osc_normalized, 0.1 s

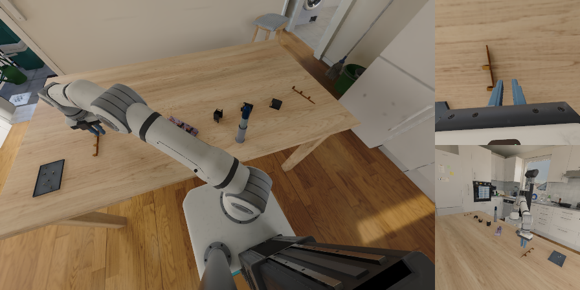R 578 509 812, 0 0 -100, -1 -100 0, 17. Base. Camera -13 127 1397, 48 -18 -86, -35 -94 0

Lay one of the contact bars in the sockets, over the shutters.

[0.002, 0.003, -0.001, 0.000, 0.000, 0.000, 0.69, 0.000, 0.000, 0.000]
